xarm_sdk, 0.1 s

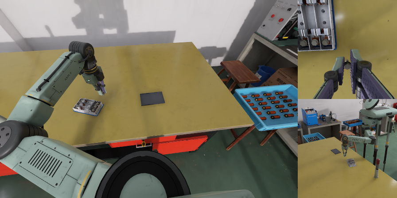R 719 211 91, 1 -1 -100, 93 -38 1, 9. Base. Camera 232 -9 583, 63 -7 -77, -11 -99 0
arm.set_servo_cartesian([718.8, 211.0, 91.4, 179.6, 0.2, 67.8])
arm.set_gripper_position(66)
base.move(0.0, 0.0, 0.0)

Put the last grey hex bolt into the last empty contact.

arm.set_servo_cartesian([711.5, 263.8, 92.6, 179.6, 0.0, 75.7])
arm.set_gripper_position(46)
